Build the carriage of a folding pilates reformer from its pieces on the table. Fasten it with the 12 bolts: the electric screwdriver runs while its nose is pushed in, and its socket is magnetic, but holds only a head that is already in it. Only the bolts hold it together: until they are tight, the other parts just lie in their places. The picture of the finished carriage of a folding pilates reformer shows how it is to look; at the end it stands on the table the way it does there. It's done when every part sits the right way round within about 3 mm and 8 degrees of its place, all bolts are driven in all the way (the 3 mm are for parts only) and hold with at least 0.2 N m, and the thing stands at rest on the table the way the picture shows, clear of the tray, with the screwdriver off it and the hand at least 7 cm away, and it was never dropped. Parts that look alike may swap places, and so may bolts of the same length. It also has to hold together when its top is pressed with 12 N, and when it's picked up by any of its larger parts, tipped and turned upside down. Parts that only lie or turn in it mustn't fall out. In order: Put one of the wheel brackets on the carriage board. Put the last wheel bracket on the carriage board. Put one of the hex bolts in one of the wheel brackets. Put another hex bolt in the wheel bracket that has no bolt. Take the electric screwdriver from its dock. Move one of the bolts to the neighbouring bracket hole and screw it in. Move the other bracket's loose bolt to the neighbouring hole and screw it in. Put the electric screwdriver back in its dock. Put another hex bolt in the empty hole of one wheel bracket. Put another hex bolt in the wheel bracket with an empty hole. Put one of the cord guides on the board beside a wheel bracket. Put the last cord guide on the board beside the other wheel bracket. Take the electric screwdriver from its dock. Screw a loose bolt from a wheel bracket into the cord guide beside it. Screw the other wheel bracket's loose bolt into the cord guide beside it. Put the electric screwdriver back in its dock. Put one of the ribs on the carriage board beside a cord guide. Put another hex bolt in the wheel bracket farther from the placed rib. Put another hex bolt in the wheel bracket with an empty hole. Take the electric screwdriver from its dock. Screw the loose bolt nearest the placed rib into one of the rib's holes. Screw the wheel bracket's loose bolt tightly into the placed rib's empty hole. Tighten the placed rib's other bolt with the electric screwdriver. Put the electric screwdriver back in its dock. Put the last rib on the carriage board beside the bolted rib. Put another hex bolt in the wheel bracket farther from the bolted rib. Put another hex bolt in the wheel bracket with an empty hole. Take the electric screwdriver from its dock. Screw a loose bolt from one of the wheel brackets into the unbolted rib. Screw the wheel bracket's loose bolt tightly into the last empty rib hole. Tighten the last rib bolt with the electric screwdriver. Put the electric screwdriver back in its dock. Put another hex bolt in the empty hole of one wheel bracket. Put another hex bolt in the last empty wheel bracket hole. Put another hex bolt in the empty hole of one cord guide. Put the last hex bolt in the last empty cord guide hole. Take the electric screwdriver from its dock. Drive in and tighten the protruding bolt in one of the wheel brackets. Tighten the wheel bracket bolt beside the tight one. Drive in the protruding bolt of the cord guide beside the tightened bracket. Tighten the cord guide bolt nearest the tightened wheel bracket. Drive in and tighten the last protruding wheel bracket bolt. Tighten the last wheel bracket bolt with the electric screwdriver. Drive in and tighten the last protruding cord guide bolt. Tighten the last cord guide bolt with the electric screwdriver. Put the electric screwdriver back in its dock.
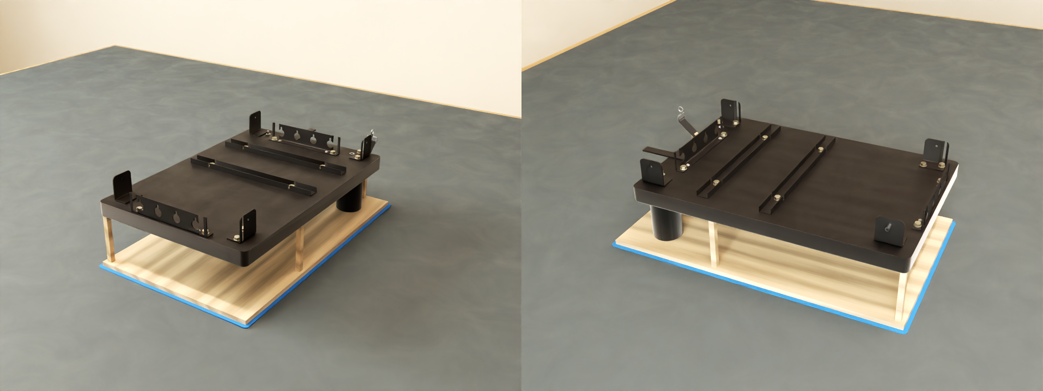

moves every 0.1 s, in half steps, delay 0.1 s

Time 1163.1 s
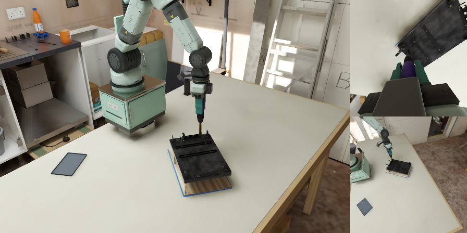C530 R521657534501600499469499405034e475536558

R500504500
R500508500
R500508500
R500506500
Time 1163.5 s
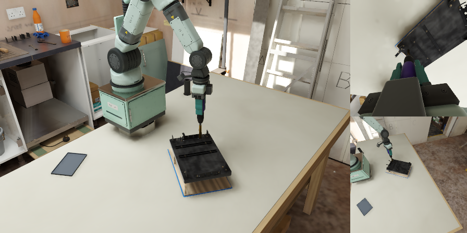C530 R521658534500600499469499405034e475536558

R500506500
hold
hold
R499506502
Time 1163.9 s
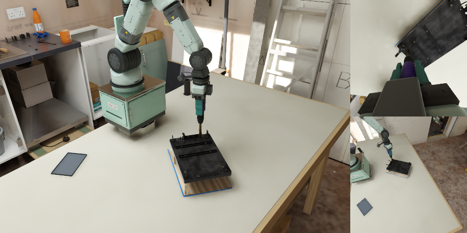C530 R522658534500600499469499405034e476536558

R499508502
hold
hold
hold
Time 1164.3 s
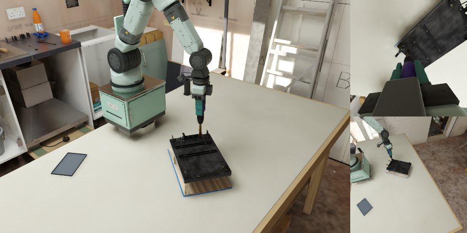C530 R521658534500600499469499405034e476536558

R500506500
hold
R500506500503502499500
hold
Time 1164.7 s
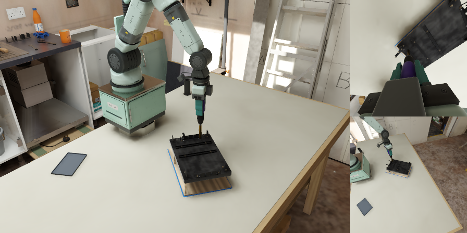C530 R521658533500600500468500405034e476536558

R499506502
hold
hold
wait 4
Re509502505
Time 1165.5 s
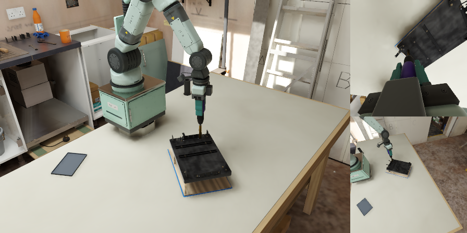C530 R521658534500600500468500405034e476536557

hold
hold
hold
hold
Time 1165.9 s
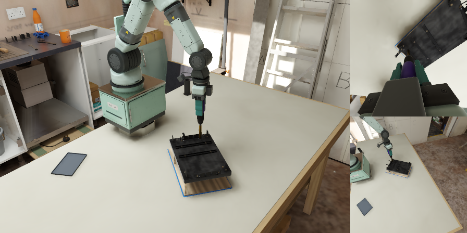C530 R521658534500600500468500405034e477536559

hold
hold
hold
hold
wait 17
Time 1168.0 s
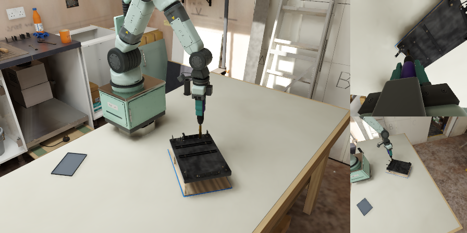C530 R521658534500600500468500405034e477536559

hold
hold
hold
hold
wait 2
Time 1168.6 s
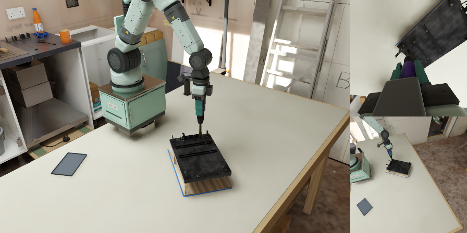C530 R521658534500600500468500405034e477536559

hold
hold
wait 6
R499500502
R499492502
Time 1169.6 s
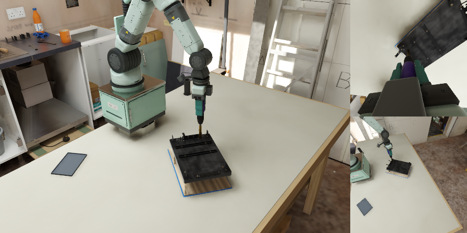C530 R521658534500600500468500405034e476536559

R499486502
R499482502
R502468497
R504456489500502500500
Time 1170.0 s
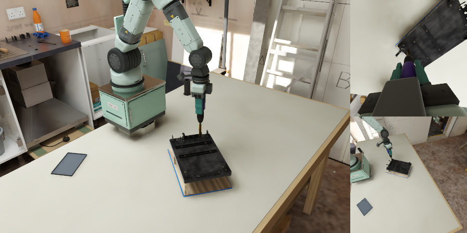C530 R521655534500600500468500405034e474535560

R510450474498506499500
R519450458498512499500
R530462434500520500500
R539476416500526500500
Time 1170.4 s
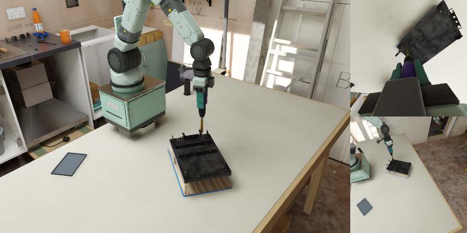C530 R525645525501600499460500408034e472534560

R540486405500530500500
R538488404500532500500
R535488398500534500500
R530490399498534499500
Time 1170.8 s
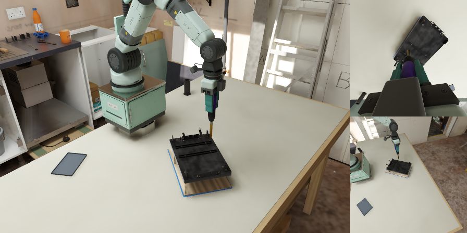C530 R533643508500600500443500418034e480542550

R526492402498532499500
R522496409500528500500
R517508427500520500500
R511522444498516499500
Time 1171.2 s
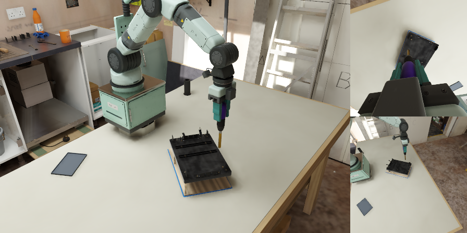C530 R538642486500600500425500434034e486552540

R507530467498510499500
R503530486500506500500
R500520496
hold
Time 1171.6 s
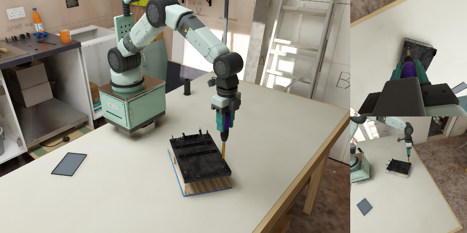C530 R539648482500600500422500438034e488557537

hold
hold
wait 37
R498504499501500498500
R495512497500500496500
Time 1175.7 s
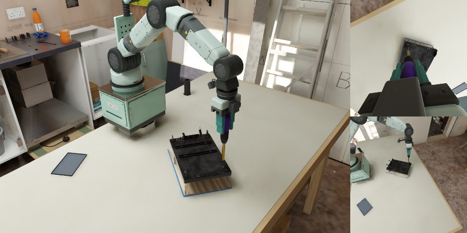C530 R539648482500600500422500438034e488557536

R492522498501500494500
R490526497502500492500
R492528498503500495500
R497522498502500497500
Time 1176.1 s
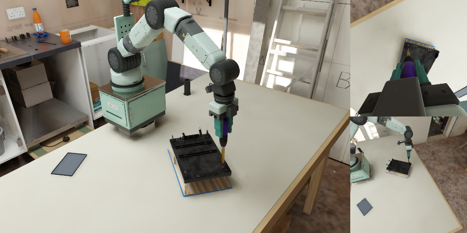C530 R537653481505600501422504438034e486557534

R502514501
R500506500
hold
hold
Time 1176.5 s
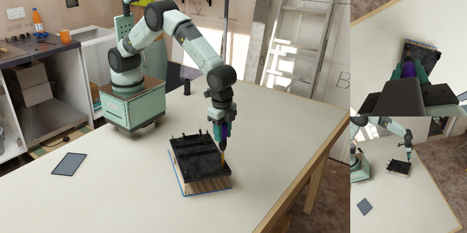C530 R537656481506600502422506438034e486558533

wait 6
R500500500
R500502500
hold
R500500500
R500500500
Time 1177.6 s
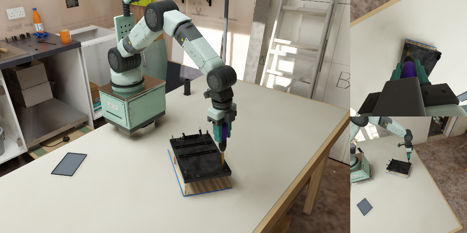C530 R537656481506600502422506438034e487558533

hold
R500502500
hold
hold
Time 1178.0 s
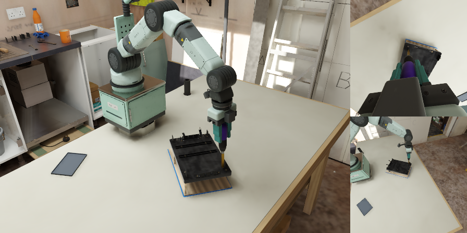C530 R537656481506600501422506438034e487558533

hold
hold
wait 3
R500500500500498500500
R500500500500484500500
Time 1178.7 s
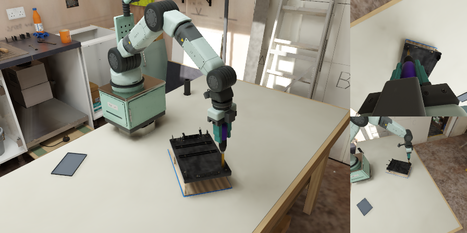C530 R537656481506600501423506437034e486558533

R500500500500468500500
R500500500498460499500
R499500502498460499500
R499500502498460499500
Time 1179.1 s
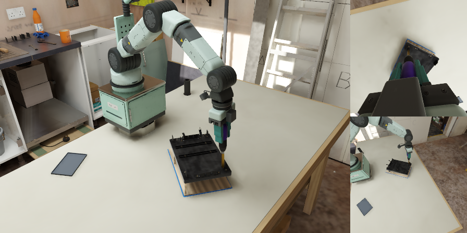C530 R537656481506600502443505418034e485558532

R500500500498460499500
R500500500498460499500
R500500500498460499500
R500498500498460499500
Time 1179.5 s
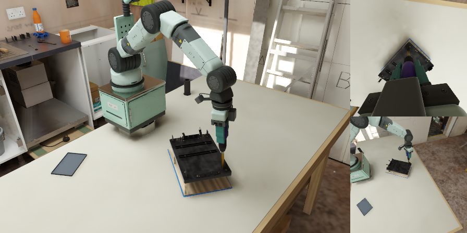C530 R537657481506600502467504406034e483559530

R500498500498460499500
R500498500498460499500
R500498500498462499500
R498498499498474499500
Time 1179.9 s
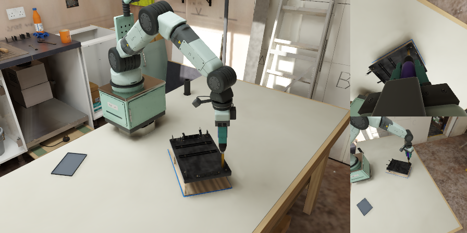C530 R537657481506600502495503400034e481559528

R500500500
hold
hold
hold
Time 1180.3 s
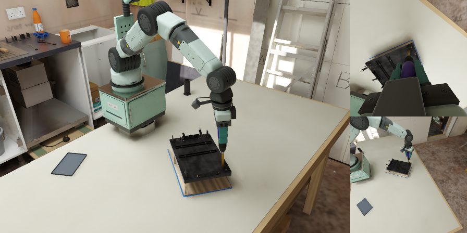C530 R537657481506600502500502400034e481559528

hold
hold
hold
hold
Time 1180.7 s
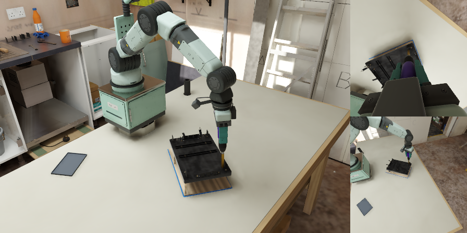C530 R537657481506600502499502400034e481559528

hold
hold
hold
hold
R504498500498500503500
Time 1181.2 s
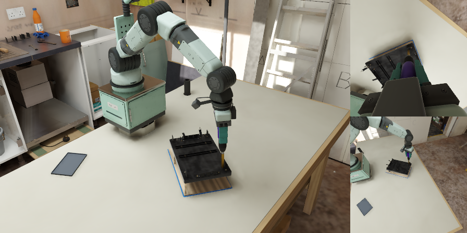C530 R537657481506600502499502400034e481559528

R510498503497500510500
R511500504496500511500
R508500502
hold
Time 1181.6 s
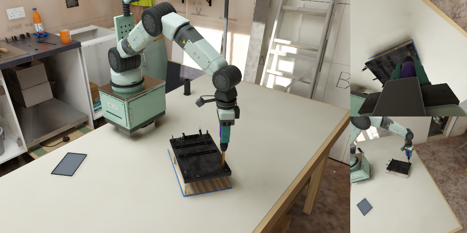C530 R539657482500600500499500400034e485561530

hold
R500500500
hold
hold
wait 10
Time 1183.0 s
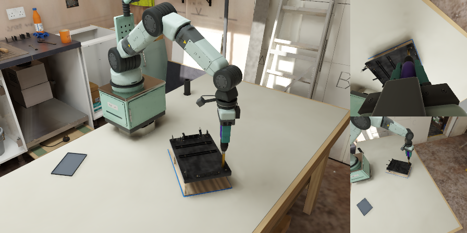C530 R539657482500600500499500400034e485561530

R500502500
R500504500
R500508500
R500510500
hold
R500508500
hold
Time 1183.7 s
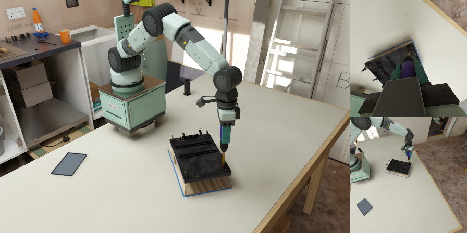C530 R539657482500600500499500400034e485561529

hold
hold
hold
hold
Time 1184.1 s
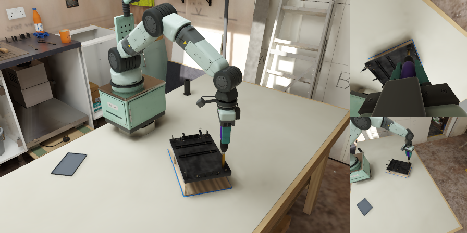C530 R539658482500600500499500400034e485561529

hold
hold
R500508500
hold
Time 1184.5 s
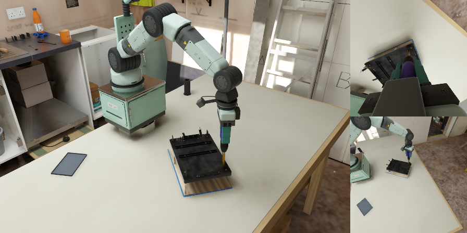C530 R539658482500600500499500400034e485561529

hold
hold
hold
hold
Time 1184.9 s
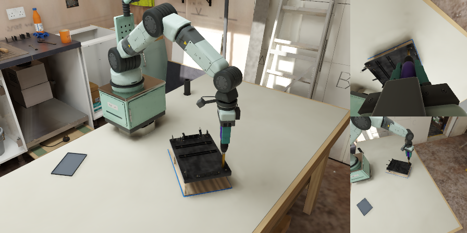C530 R539658482500600500499500400034e485561529

R500508500
hold
hold
hold
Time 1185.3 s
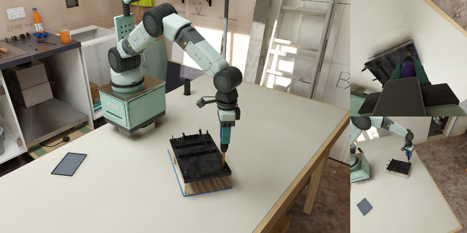C530 R540658482500600500499500400034e485561529

hold
hold
R500508500
hold
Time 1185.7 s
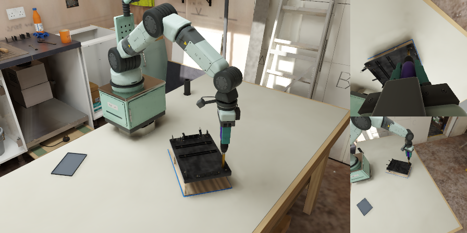C530 R540658482500600500499500400034e485561529

hold
hold
hold
hold
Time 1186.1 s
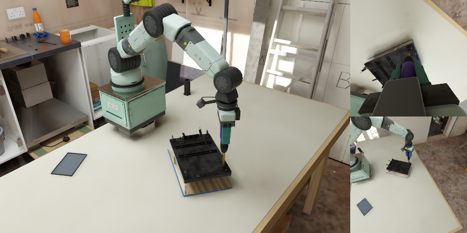C530 R540658482500600500499500400034e485561529

hold
hold
hold
hold
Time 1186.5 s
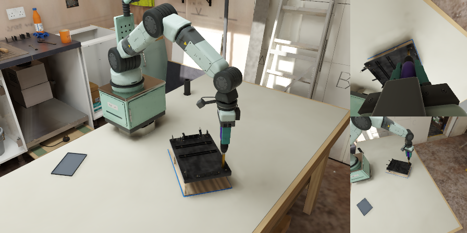C530 R539658482500600500499500400034e485561529

hold
hold
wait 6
R500500500
R498484499
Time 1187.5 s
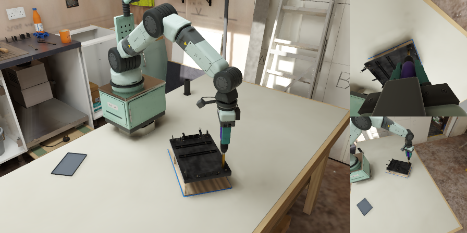C530 R539658482500600500499500400034e485561529

R499470497
R501458489
R506458485
R508466482
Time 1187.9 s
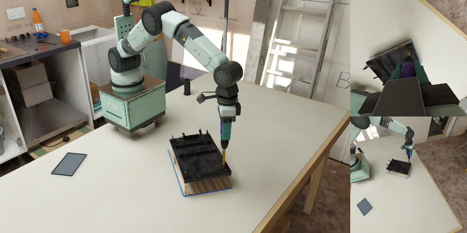C530 R540651480500600500499500400034e484560530

R509478484
R505490491
hold
hold
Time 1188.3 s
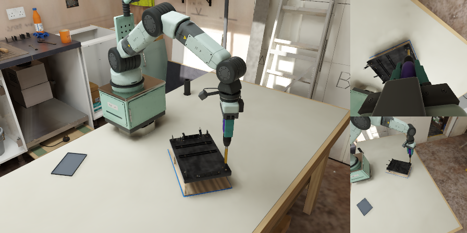C530 R541648478500600500499500400034e485561529

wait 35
R501500498
R501510498
R500520500
R502526501
R502528501
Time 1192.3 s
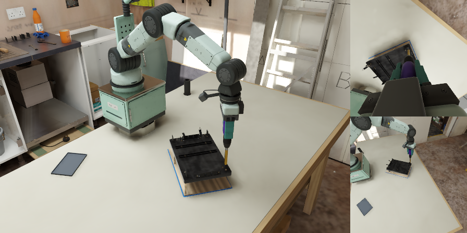C530 R541651478500600500499500400034e485562529

R502524501
R503518502
hold
hold
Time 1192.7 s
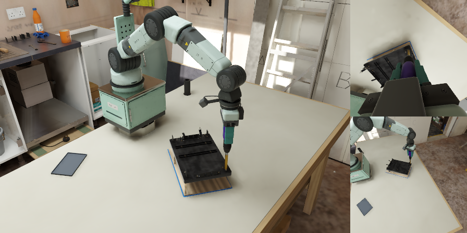C530 R542656478500600500499500400034e487564528

hold
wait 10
R500500500
R500502500
R500504500
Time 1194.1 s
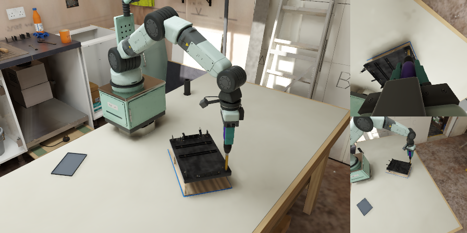C530 R542656478500600500499500400034e487564528

R500504500
R500504500501500498500
R500506500
R500508500
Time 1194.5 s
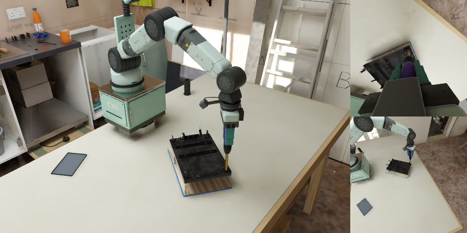C530 R542657478501600500499500400034e486564528

R502510501
hold
hold
R500508500
